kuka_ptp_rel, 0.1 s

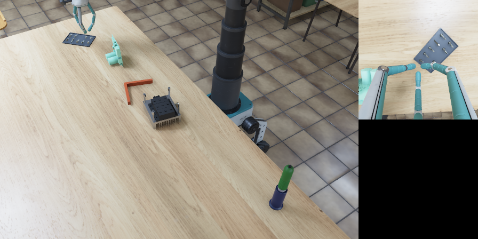R joints 44 46 -50 77 60 -86 145, 598 -432 91, -1 0 -100, -57 -82 0, 16, tips 0 -14 199, 12 7 200, -13 7 200. Torso joints 484. Base. Camera 1089 1191 1141, -38 -58 -72, -84 54 1

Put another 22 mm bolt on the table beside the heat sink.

PTP_REL {A1 0.88, A2 -0.99, A3 -0.64, A4 -3.60, A5 0.35, A6 0.82, A7 -0.29}
GRIP(15.9)
